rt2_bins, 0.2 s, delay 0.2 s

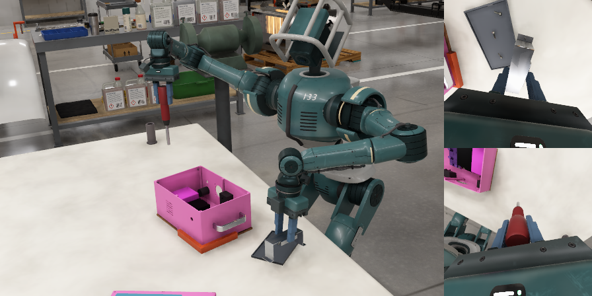R 420 -341 328, 1 2 -100, 50 -87 -1, 34. L 476 285 91, 8 -2 -100, 6 100 -2, 37. Base. Camera 1348 1114 833, -58 -72 -38, -76 64 -5

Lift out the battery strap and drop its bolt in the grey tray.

0 128 128 128 128 128 128 254 128 129 120 128 128 128 254 128 128 128
